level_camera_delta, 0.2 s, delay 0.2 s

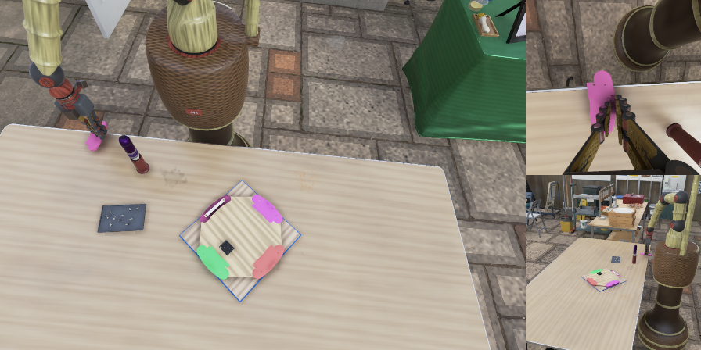R -557 908 612, 11 99 -5, 99 -11 -6, 9. Base. Camera 959, 7 89 45, 100 -8 0

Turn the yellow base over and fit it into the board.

R524423476500482501498
